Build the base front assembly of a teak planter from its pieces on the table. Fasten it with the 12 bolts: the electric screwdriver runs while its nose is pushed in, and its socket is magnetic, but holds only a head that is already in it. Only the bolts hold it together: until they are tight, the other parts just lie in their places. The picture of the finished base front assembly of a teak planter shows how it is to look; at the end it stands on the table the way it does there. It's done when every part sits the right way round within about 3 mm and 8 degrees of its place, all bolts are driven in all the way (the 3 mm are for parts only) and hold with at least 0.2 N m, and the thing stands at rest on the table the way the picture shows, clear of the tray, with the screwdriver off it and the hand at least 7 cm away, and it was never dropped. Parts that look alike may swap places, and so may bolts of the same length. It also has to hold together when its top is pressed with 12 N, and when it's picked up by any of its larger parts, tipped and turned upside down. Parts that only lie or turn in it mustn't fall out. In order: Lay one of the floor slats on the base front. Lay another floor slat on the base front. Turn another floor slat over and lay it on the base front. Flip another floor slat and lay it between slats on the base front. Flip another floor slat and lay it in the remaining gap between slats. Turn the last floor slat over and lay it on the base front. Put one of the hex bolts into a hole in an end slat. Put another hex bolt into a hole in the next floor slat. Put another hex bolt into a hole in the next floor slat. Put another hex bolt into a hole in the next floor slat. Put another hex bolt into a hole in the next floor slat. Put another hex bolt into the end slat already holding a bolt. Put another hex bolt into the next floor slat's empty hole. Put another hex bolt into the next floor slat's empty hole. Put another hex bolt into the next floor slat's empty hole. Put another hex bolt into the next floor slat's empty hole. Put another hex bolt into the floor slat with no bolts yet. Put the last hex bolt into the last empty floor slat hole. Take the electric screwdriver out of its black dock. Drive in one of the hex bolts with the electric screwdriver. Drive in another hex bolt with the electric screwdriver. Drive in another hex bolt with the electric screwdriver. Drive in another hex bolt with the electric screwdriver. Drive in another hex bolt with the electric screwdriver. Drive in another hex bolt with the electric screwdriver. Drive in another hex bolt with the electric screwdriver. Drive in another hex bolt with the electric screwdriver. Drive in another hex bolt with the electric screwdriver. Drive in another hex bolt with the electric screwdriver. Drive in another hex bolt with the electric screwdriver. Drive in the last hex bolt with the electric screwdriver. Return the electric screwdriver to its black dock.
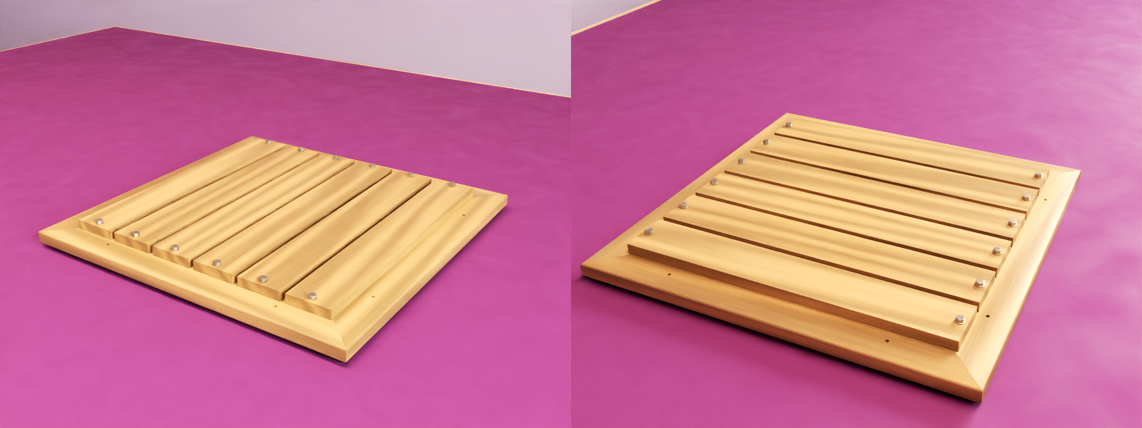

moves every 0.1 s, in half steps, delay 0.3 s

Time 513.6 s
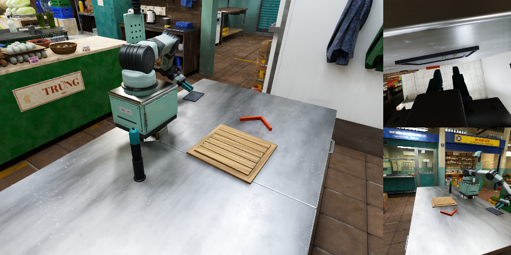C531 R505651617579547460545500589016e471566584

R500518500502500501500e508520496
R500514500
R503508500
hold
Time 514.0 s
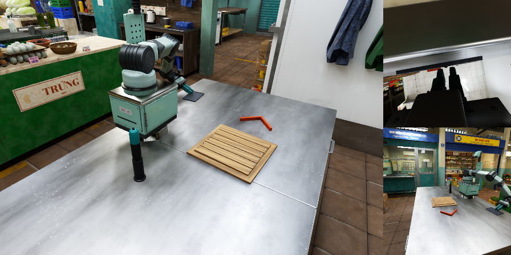C531 R505655617578547460546500589012e471570584

hold
R498504499499500502488
hold
hold
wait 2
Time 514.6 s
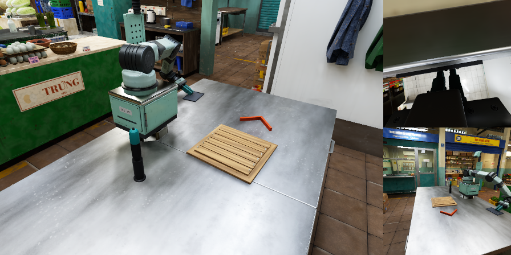C531 R505656617578548460546500589012e472572583

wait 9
R501500498
R501486498502502504500
R502468494504504505500
R507454480506506509500
R512450459508510516500e563416474
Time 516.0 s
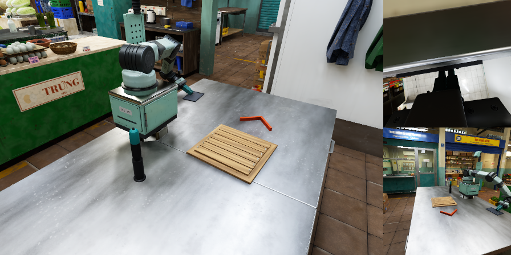C531 R505656617578548460546500589006e472572583

R516456440514514522500
R517466424514516525500
R521476412516518526500
R526482405517518524500
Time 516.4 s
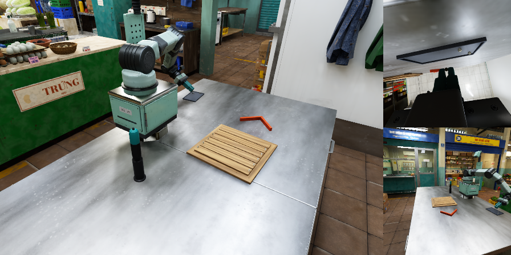C531 R507648612572555459550499587006e480558580

R528484405517518524500
R528484405517518524500e577436402
R527486404520518524500
R527490404521516522500
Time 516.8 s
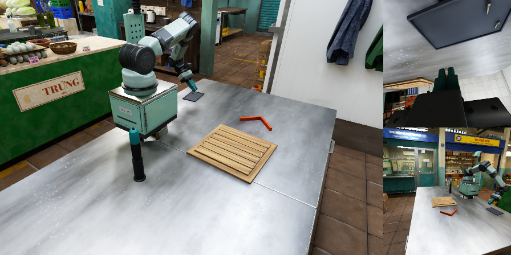C531 R511642594556572459560499580006e498539566

R527494399519516521500
R527496399519516521500
R524496407522516521500
R522494407523516519500e525464375
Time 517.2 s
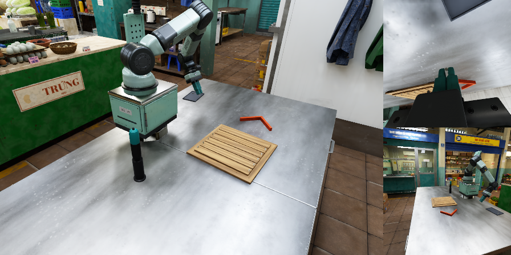C531 R518639573537586465569499572006e512526544

R522494407522516518500
R523496406522516518500
R524496404523516516500
R523498409524514515500
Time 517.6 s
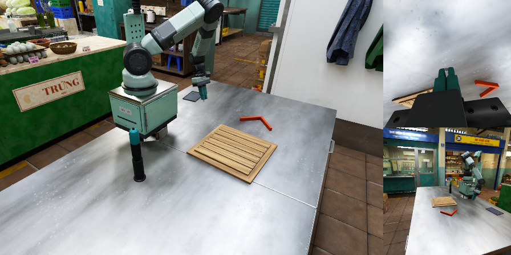C531 R523638552520595477578499563006e519516518

R520500409524514515500
R517504407524516515500e478508362
R518506405525516513500
R522508400525516513500
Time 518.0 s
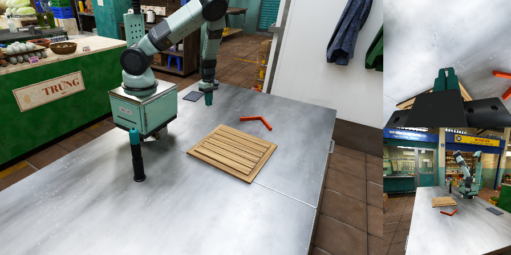C531 R528637531506600493585499553006e519511490

R522512407526514511500
R523516413525514510500
R518518429521512508500
R513522443520512507500
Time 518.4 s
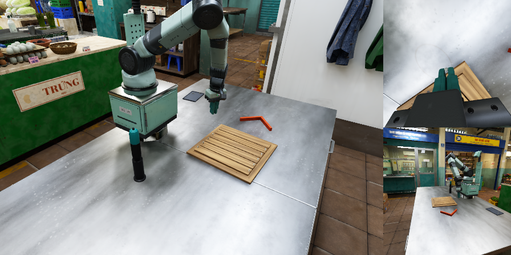C531 R533638511495599512590499543006e513515459

R507524466514508505500
R503524485508506503500
R500516497504502501500
hold
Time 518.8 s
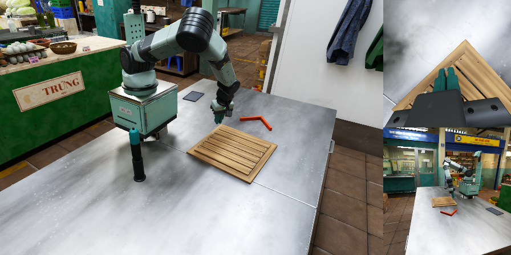C531 R537642495491595529594499533006e503529434

hold
hold
hold
R500500500
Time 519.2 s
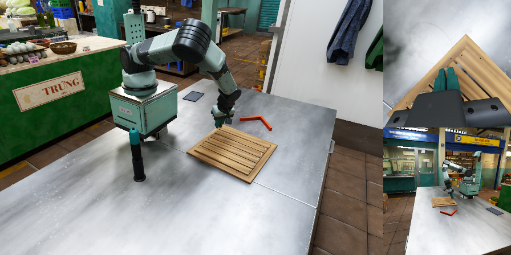C531 R537645493490594534595499531006e502534431

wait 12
R504506498
R506514495
R505518496
R503520500
R500518500
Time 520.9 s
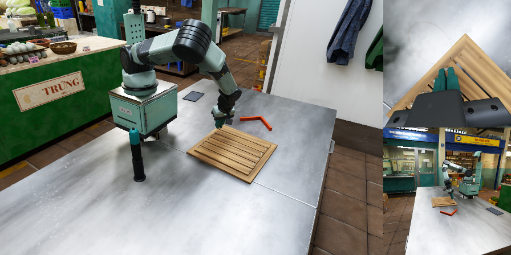C531 R537646493491594534595498531006e502534431

R500514500
R500510500
R500506500
R500504500
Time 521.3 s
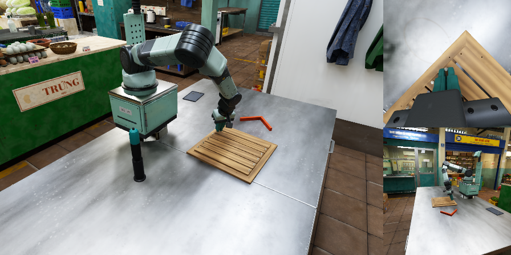C531 R538650492490594534595499531006e503538431

R500504500
R500504500
R500504500
hold
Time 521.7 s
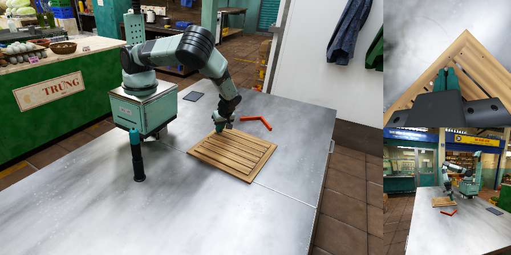C531 R538652492490594534595498531006e504539431

R500502500
R500504500
R500504500
R500504500
